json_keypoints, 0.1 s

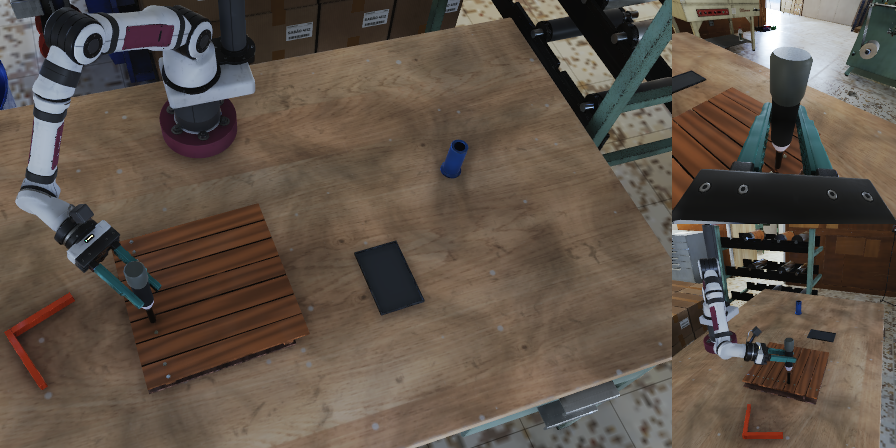R 464 -183 168, 78 54 -30, 57 -82 0, 29. Camera 1003 -117 1210, -47 24 -85, 32 94 8
{"arm": {"points": [369.6, -247.9, 204.3, 449.5, -162.5, 167.9, 477.7, -203.1, 167.9]}}

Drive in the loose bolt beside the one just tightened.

{"arm": {"points": [369.6, -248.2, 206.6, 457.9, -174.7, 170.5, 469.3, -191.1, 170.5]}}
